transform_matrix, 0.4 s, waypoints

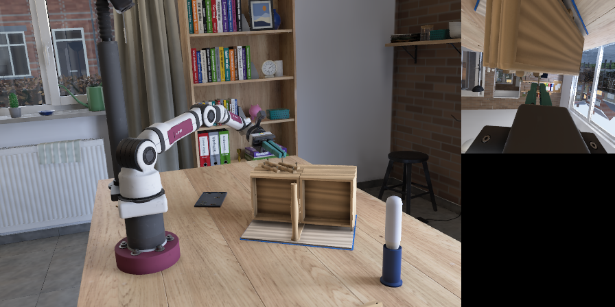R 454 163 201, 19 -95 -25, 98 21 -2, 6. Camera -18 -1036 523, 24 94 -23, 96 -26 -6
matrix: -0.070 0.979 0.194 0.454 0.238 0.205 -0.949 0.163 -0.969 -0.020 -0.247 0.201; gripper: 0.006

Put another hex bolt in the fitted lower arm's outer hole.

matrix: -0.065 0.978 0.196 0.455 0.236 0.206 -0.950 0.165 -0.970 -0.015 -0.245 0.201; gripper: 0.000
